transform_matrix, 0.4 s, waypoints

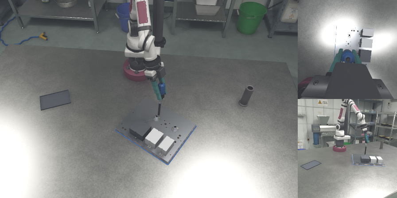R 333 149 188, 19 28 -94, 86 -50 2, 30. Camera 1034 167 965, -65 -7 -76, -10 99 0
matrix: 0.466 0.864 0.189 0.333 0.816 -0.503 0.285 0.149 0.341 0.022 -0.940 0.188; gripper: 0.030

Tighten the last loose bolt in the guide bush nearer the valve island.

matrix: 0.459 0.867 0.196 0.325 0.827 -0.497 0.262 0.164 0.324 0.042 -0.945 0.177; gripper: 0.000
